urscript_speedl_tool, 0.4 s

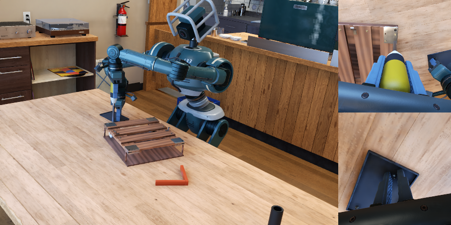R -215 788 1898, -1 100 0, -7 0 -100, 12. L -216 578 1687, 1 100 0, -31 0 95, 35. Base. Camera 803, 3 36 93, 100 -8 0

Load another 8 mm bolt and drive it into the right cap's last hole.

speedl(in_tool([0.000, 0.000, 0.000, 0.00, 0.00, -0.02]), a=5) # right
rq_move(255) # right
speedl(in_tool([0.000, 0.001, 0.003, 0.00, 0.00, 0.00]), a=5) # left
rq_move(255) # left
set_base([0.000, 0.000, 0.000])
